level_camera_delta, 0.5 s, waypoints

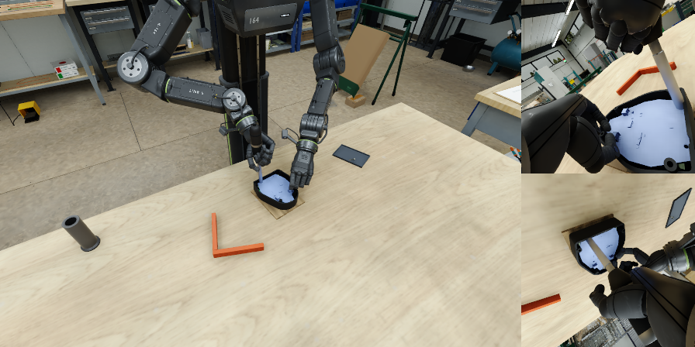R -8 477 509, -2 28 -96, 81 56 14, 0, tips 38 50 87, 17 31 61, 5 32 59, -9 36 50, -18 32 46. L 86 573 525, -21 94 -28, 19 32 93, 0, tips 15 -31 90, 15 -48 92, 6 -37 62, -8 -34 55, -18 -33 50. Base. Camera 617, -1 70 72, 100 1 0

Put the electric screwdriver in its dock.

R497500500500508500500t490511495i500505482m504506482r512488494l501499498 L500507501499500500502t500503502i500500500m500500500r500500500l500500500 B500500500
